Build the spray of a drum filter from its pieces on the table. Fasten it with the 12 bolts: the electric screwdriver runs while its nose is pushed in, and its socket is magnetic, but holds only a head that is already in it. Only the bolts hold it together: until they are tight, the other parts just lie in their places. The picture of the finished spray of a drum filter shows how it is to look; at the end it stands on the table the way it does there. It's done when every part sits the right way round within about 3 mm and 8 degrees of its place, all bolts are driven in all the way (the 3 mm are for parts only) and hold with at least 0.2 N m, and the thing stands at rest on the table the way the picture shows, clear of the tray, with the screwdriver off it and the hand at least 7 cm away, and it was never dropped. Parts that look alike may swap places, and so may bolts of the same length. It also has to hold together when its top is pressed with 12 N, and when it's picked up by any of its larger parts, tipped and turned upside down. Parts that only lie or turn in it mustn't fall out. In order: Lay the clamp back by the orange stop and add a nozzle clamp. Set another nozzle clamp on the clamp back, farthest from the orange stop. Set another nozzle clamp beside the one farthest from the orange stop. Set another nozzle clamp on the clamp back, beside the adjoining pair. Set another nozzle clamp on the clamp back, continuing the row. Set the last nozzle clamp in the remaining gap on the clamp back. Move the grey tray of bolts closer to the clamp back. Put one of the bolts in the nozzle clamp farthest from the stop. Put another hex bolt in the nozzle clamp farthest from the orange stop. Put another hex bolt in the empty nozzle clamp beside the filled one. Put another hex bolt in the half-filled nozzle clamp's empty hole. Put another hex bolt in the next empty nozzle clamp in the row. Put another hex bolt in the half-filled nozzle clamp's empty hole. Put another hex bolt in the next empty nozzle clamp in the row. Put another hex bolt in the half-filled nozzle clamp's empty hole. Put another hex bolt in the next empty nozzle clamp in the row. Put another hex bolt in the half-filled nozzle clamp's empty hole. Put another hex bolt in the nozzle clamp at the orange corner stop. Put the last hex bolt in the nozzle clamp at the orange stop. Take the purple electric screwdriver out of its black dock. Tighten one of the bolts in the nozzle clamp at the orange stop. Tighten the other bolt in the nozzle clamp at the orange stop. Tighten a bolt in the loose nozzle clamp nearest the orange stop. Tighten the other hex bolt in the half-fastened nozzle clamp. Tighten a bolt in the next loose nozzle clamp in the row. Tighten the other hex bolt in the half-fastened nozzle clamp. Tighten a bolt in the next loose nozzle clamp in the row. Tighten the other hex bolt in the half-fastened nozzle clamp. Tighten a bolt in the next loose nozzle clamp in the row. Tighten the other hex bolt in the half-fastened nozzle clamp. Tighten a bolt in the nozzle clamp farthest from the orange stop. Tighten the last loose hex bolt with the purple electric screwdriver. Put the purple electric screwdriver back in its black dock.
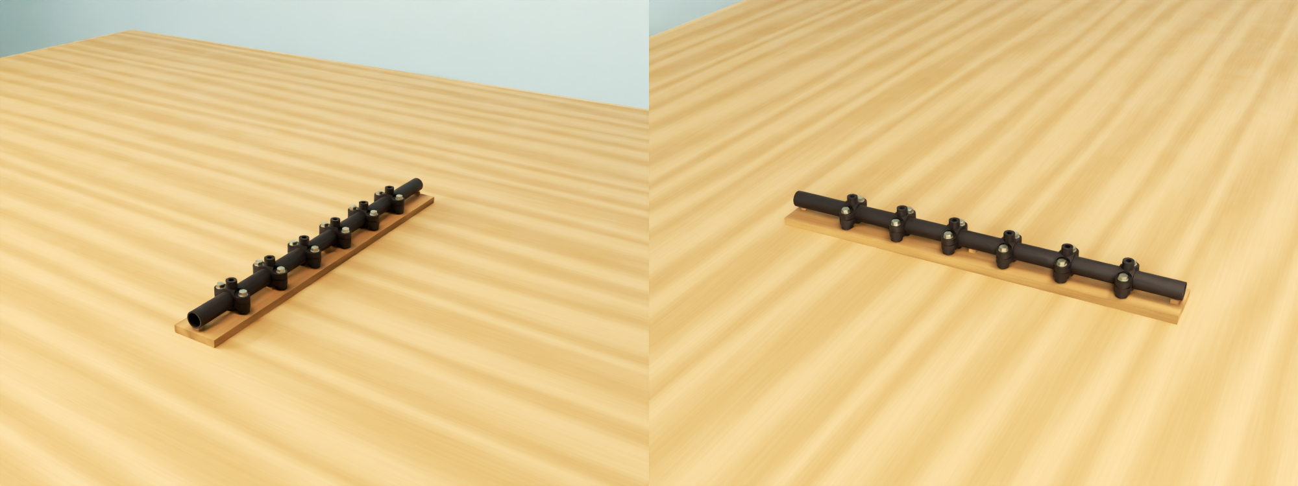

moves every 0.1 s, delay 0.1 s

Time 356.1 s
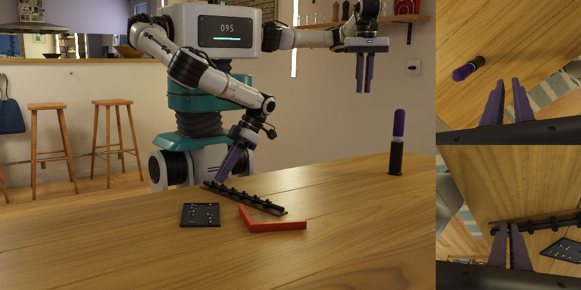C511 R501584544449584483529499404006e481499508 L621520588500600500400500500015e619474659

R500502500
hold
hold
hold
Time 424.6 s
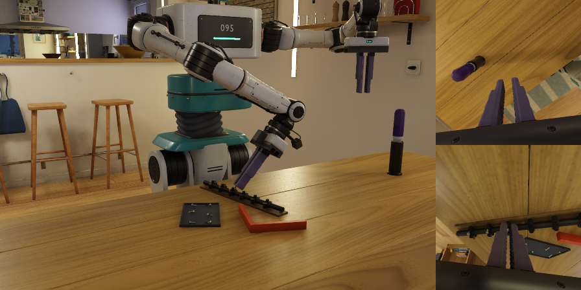C511 R514583528441578480530499405006e491495514 L621520588500600500400500500015e619475659

R500502500
R500502500
R500502500
hold
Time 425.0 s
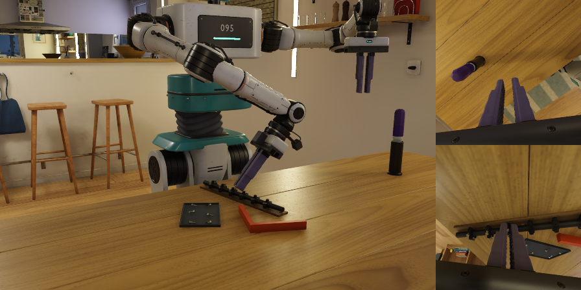C511 R514584528441578480530498405006e491496514 L621520588500600500400500500015e619475659

R500501500
hold
hold
hold
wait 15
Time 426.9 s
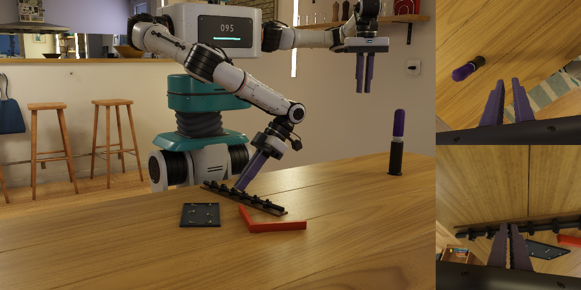C511 R514584528441578480530499405006e491496514 L621520588500600500400500500015e619475659

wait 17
R500501500
R499501500500500501515
R499501501500500501504
hold
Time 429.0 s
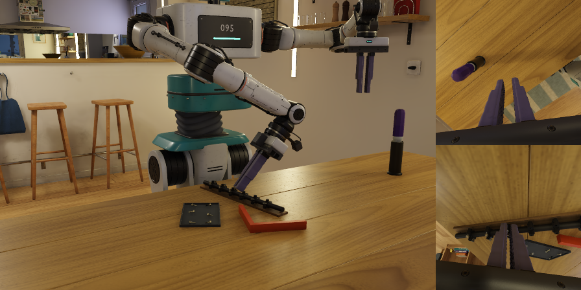C511 R514585528440578480530499405006e491496515 L621520588500600500400500500015e619475659

hold
hold
hold
R501497500
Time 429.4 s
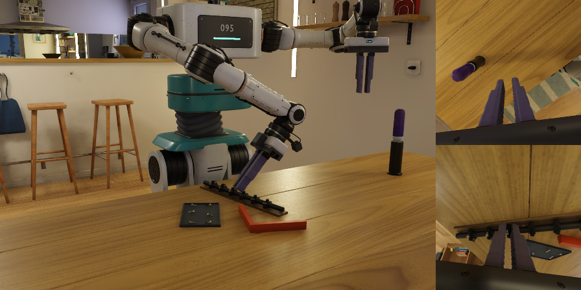C511 R514585528440578480530499405010e491497515 L621520588500600500400500500015e619475659

R502492500
R500485497500501500503
R494478490500504500500
R485477481500506501500e487474482
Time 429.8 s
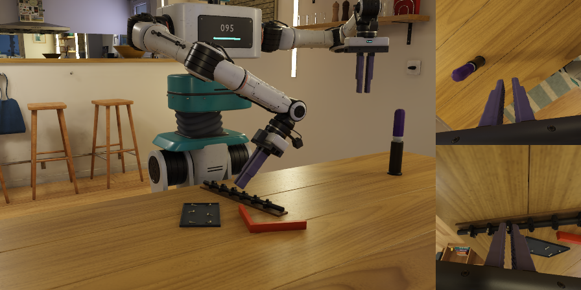C511 R514580527440578481529499404010e489493512 L621520588500600500400500500015e619475659

R474484471501507502500
R467491464501508502500
R463497463501509502500
R463500463501509503500
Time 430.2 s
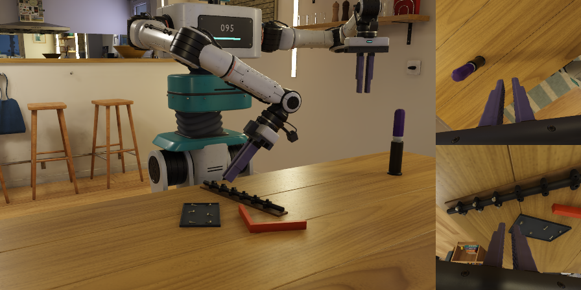C511 R502574513437577489517500402013e477485502 L621520588500600500400500500015e619475659

R464502464500508503500
R467506467500507503500
R473513473500507503500
R481517481500505502500
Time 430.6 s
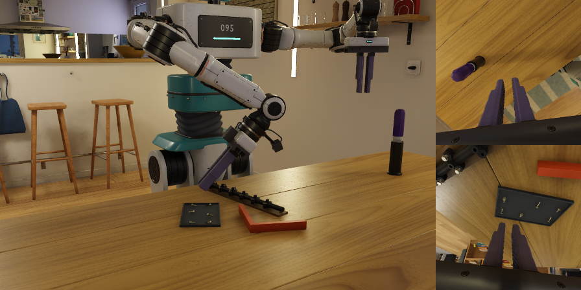C511 R487576498433574498505502400013e466486498 L621520588500600500400500500015e619475659

R490518489499503501500
R496516495
R500511499500500500500
R501506500
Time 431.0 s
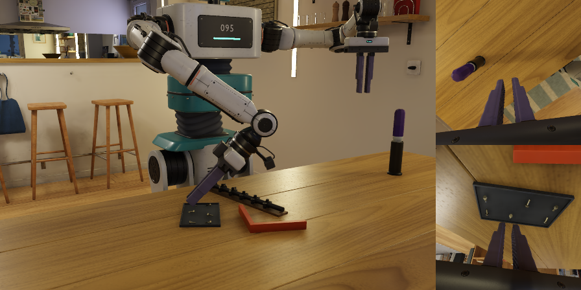C511 R483584494432573501500502400013e466490499 L621520588500600500400500500015e619475659

hold
hold
R500500500
hold
hold
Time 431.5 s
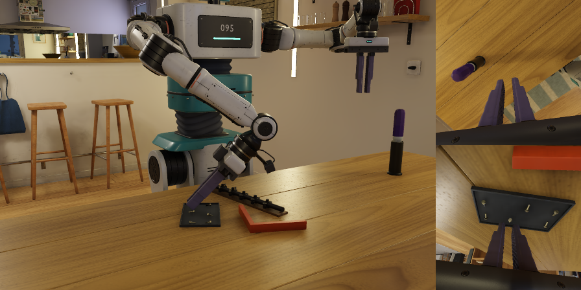C511 R483584494432573501501501400013e466491499 L621520588500600500400500500015e619475659

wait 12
R500502499
R500504499
R500505500
R500506500
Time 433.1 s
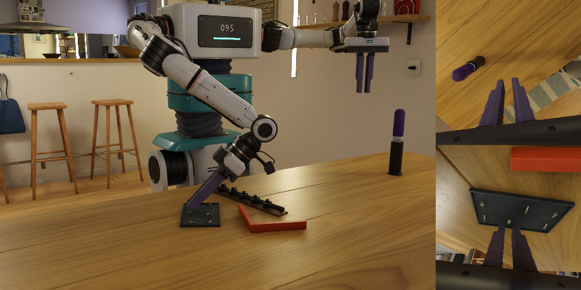C511 R483586494432573501500501400013e466491499 L621520588500600500400500500015e619475659

R500505500
R500504500
hold
hold
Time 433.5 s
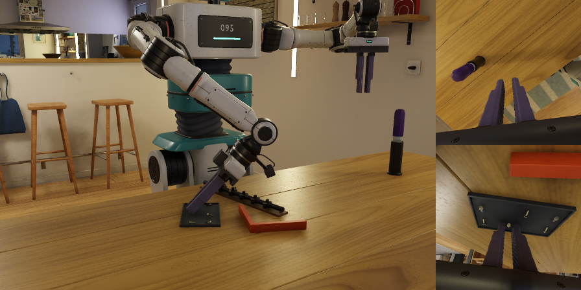C511 R483587494432573501501501400013e467492499 L621520588500600500400500500015e619475659

R500501500500500499487
hold
hold
hold
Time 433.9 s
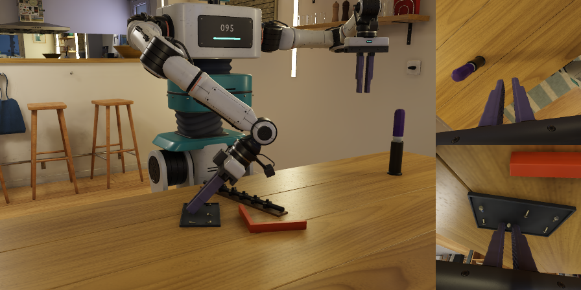C511 R483587494432574501501501400013e466492499 L621520588500600500400500500015e619475659

hold
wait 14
R500497500
R500492500500500499500
R502487501501500495500
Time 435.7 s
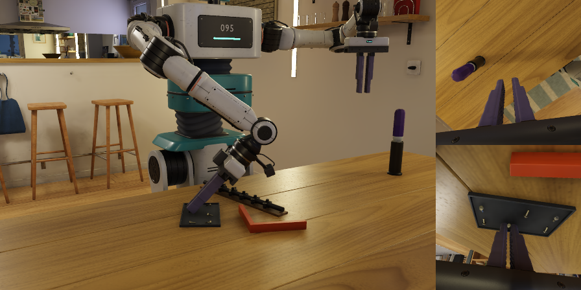C511 R483586494433574500501501400006e465491499 L621520588500600500400500500015e619475659

R504483503503499489500
R507484506505498485500e471476489
R511487508506498484500
R514490510505498483500
